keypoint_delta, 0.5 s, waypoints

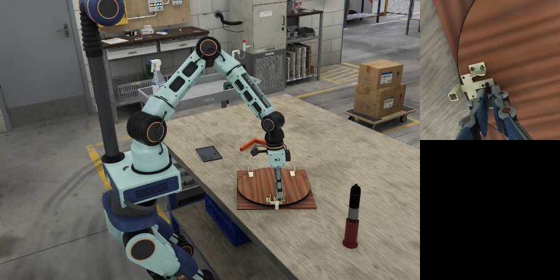R 216 829 1307, 8 99 -11, 7 10 99, 8. Base. Camera 1635, -3 41 91, 100 6 0

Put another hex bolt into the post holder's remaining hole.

R483465524509500497487502511 B500500500
